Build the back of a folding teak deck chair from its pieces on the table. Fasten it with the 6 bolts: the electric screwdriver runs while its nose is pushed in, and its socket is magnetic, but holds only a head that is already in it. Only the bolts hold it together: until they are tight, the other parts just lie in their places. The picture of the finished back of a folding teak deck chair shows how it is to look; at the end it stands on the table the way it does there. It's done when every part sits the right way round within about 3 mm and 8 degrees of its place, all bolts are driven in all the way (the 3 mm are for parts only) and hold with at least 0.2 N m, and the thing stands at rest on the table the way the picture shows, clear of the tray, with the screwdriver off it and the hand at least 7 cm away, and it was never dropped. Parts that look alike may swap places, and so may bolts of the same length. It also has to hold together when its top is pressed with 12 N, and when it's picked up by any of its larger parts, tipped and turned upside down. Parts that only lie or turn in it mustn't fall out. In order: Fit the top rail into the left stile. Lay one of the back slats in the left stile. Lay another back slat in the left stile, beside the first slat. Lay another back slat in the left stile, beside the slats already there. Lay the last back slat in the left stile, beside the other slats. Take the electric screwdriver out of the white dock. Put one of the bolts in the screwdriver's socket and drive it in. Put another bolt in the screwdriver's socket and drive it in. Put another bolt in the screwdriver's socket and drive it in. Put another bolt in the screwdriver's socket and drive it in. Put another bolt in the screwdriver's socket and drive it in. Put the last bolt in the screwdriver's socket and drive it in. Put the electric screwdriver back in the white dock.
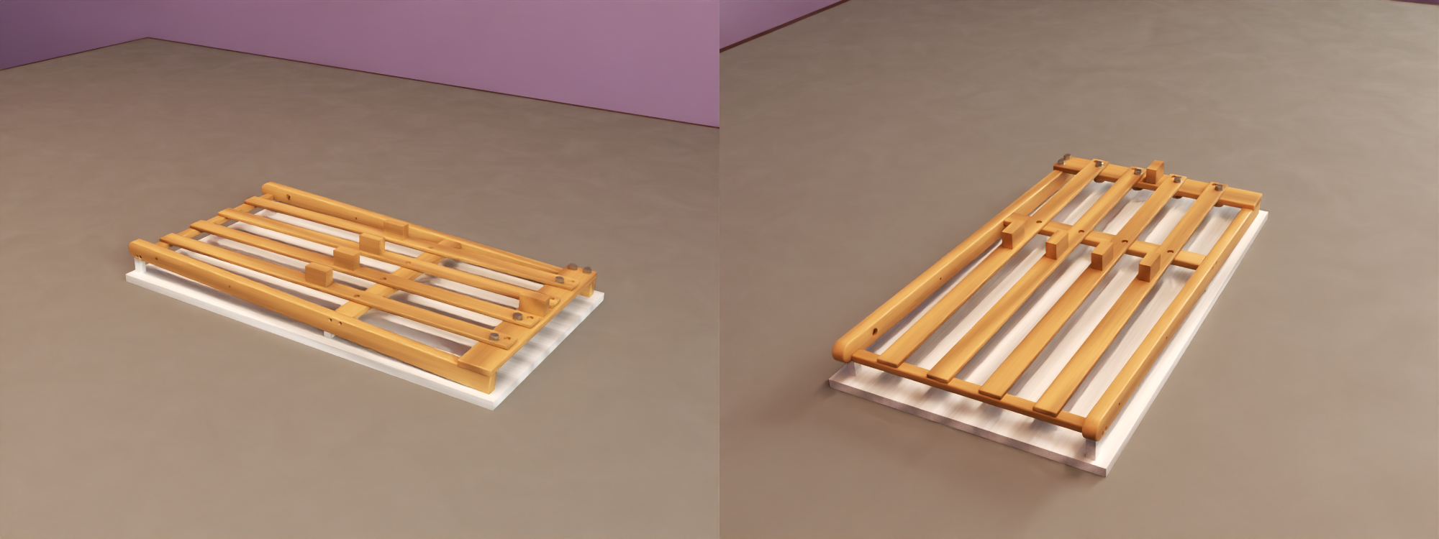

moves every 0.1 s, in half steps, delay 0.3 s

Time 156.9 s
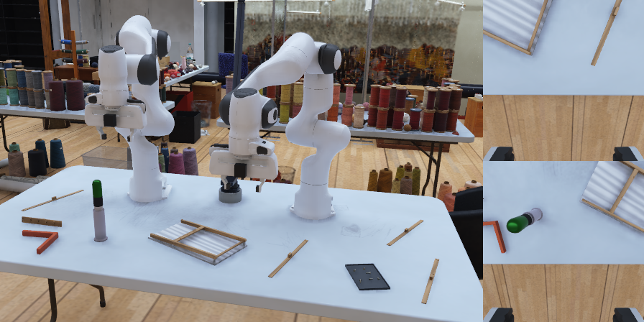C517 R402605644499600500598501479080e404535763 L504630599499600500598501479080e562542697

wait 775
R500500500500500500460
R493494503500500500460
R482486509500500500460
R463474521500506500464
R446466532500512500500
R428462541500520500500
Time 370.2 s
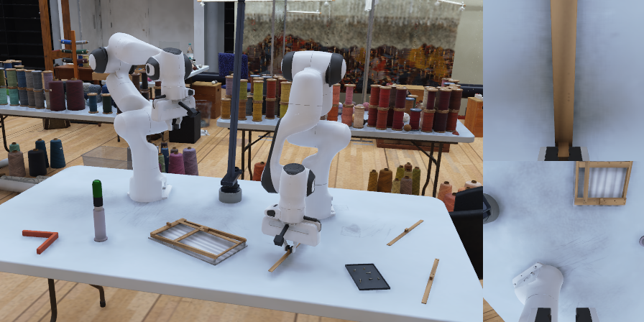C517 R439612712501600502440502420020e364557804 L545694628500600499413501549007e563548683

L439480526500466500500
L439486524500464500500
L438490522500464500500
L440494521501464502500
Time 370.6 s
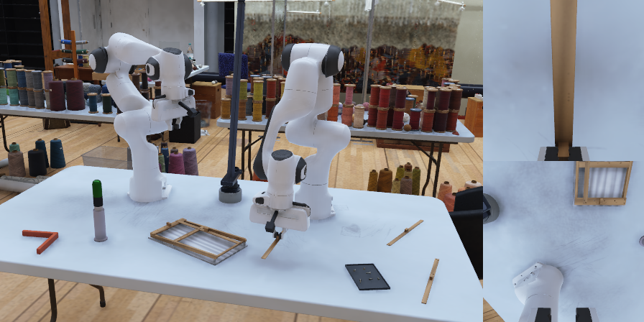C517 R439612712501600502440502420020e364557804 L534685632501600500406501535007e563543694

L438494522501466502500
L439494524500466500500
L439492524500466500500
L439492524500464500500
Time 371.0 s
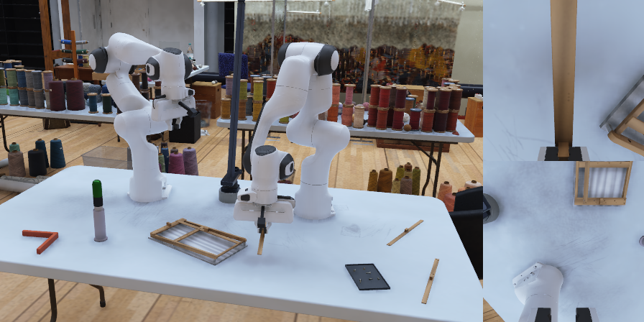C517 R439612712501600502440502420020e364557804 L521683637501600500400501508007e560542697

L436492523501464502500
L435492521501466502500
L437492520500466500500
L439492520500464500500
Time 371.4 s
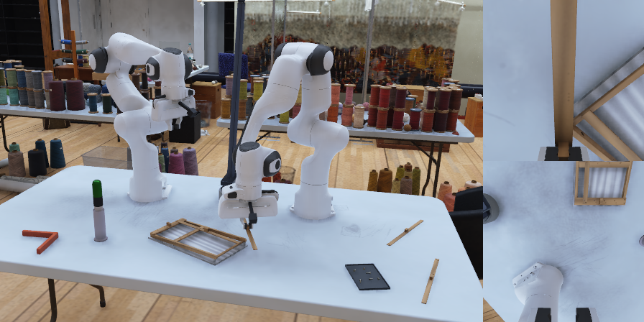C517 R439612712501600502440502420020e364557804 L508681642501600500402501482007e557542699

L440492521500464500500
L438492522501464502500
L439494524500466500500
L439496524498466501500
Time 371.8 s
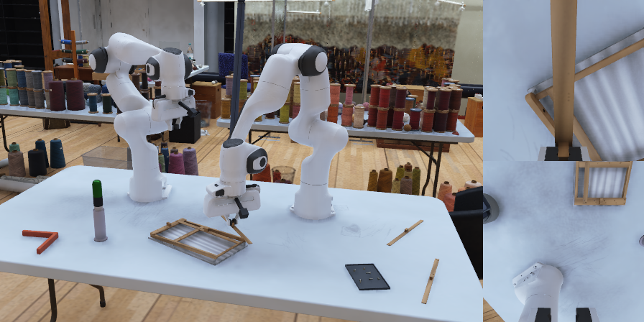C517 R439612712501600502440502420020e364557804 L495680646501600501410501456007e552543700

L437498525498466501500
L435504525501464502500e464514508
L437516527501470502500
L443534524500480500500
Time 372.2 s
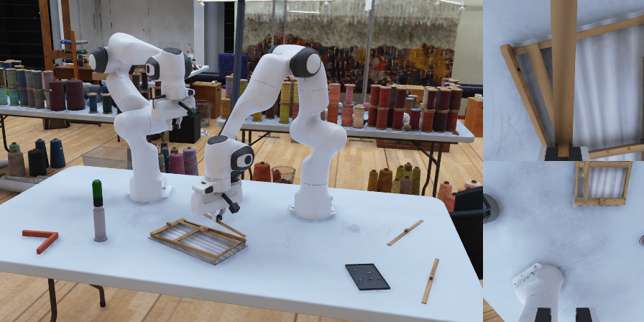C517 R439612712501600502440502420020e364557804 L482678652501600501424501434007e548545701

L460544518500490500500
L480542508
L494526500499500503500
L500512500
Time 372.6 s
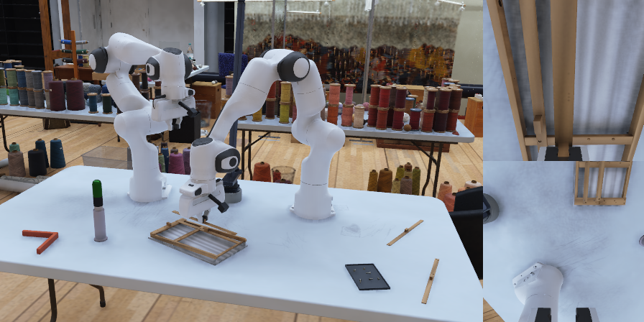C517 R439612712501600501440502420020e364557804 L470683657501600501439501421007e539549701

hold
hold
hold
hold
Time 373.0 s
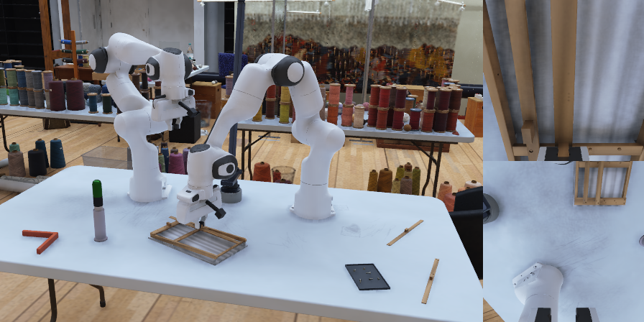C517 R439612712501600501440502420020e364557804 L468688657500600501439500421007e535552699

hold
L502500499500498500500
hold
hold
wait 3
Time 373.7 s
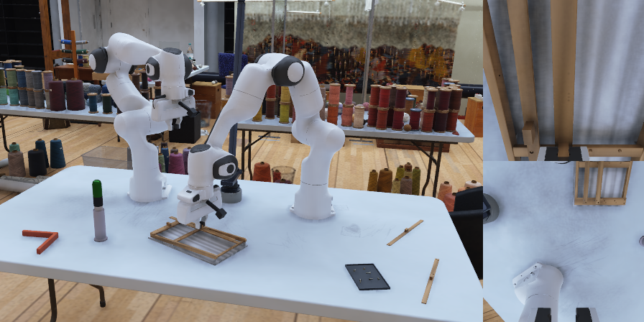C517 R439612712501600501440502420020e364557804 L469688657500600501440501420007e535552699

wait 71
L500506500
L500512500
L500518500
L497518499500502500500
L500516500
L501512502
L500508500
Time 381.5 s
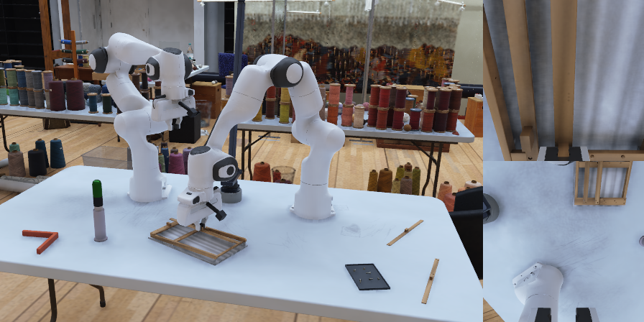C517 R439612712501600501440502420020e364557804 L469690657500600501440501420007e534553698

L500506500
L500504500
L498502501
L498502501
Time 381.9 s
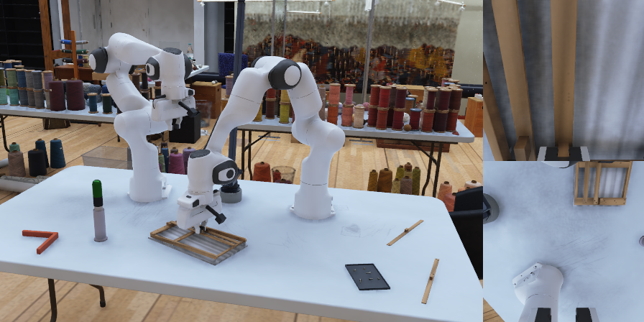C517 R439612712501600501440502420020e364557804 L468693657500600501439501421007e532555697

L497502499
L501502497
hold
L504502499
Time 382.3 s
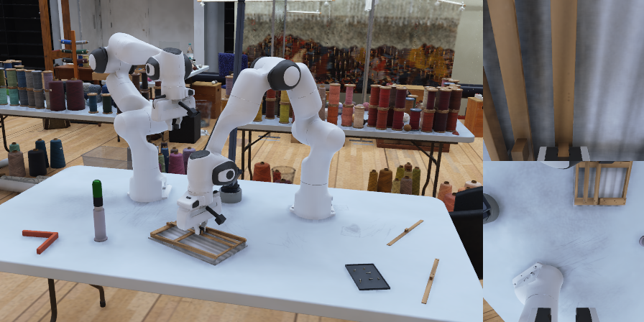C517 R439612712501600501440502420020e364557804 L468693657500600501439501421007e532555697

L503502501
L503504503
L501504504
L500504504
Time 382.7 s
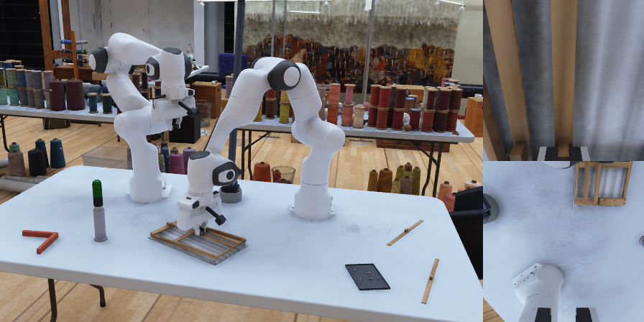C517 R439612712501600501440502420020e364557804 L469694657500600501439501421007e531556697

L497504503
L496504501
L497504499
L499504496
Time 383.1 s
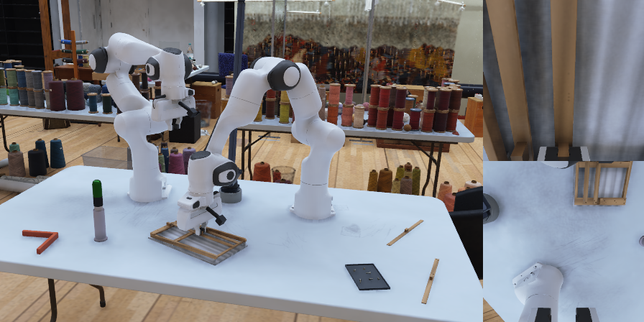C517 R439612712501600501440502420020e364557804 L469694657500600501439500421007e531556697

L502504495
L503504497
L504504499
L504504500
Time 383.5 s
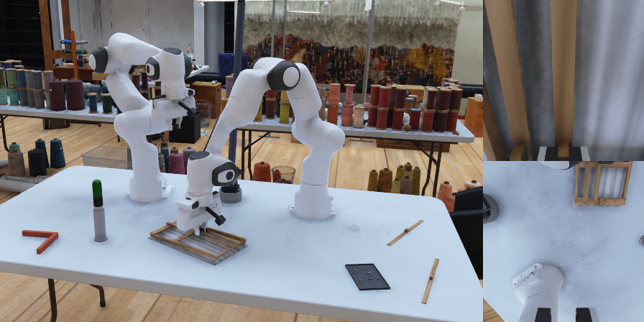C517 R439612712501600501440502420020e364557804 L468694657500600501439501421007e531556697

L503504503
L501504502
hold
L500504500
L502504499
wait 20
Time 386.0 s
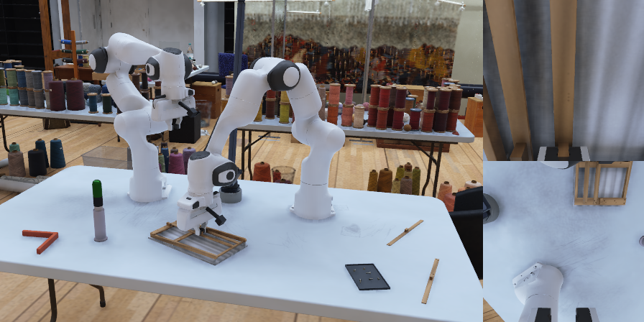C517 R439612712501600501440502420020e364557804 L468694657500600501439501421007e531556697

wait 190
L502504499500500500515
R499492496 L502504499500500500513
R499480492
R496464484
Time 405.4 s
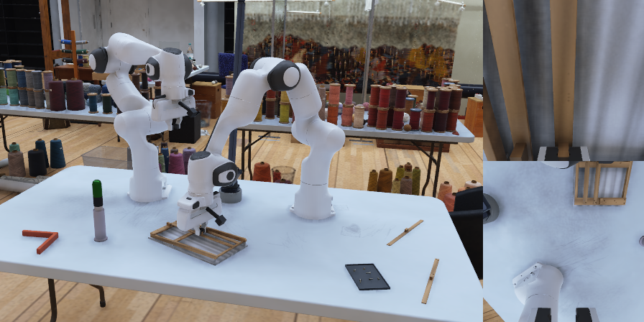C517 R439612712501600501440502420020e364557804 L468694657500600501439501421007e531556697

R495450476
R494432468
R494420464
R494416464 L500496500
